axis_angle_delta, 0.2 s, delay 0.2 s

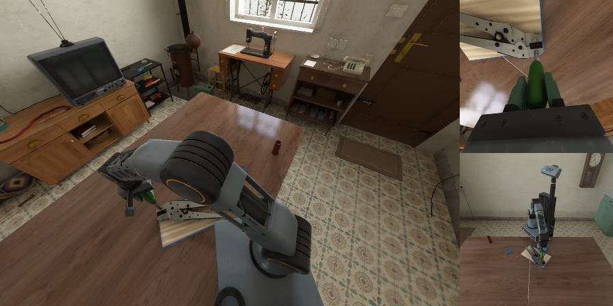R 301 451 209, 0 0 -100, -32 95 0, 31. Base. Camera 15 157 779, 61 -8 -78, -13 -99 0

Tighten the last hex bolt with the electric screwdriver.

position: -3.1 -0.8 1.4; rotation: 0.34 0.94 0.05 0.2; gripper: 0.0
base: 0.0 0.0 0.0
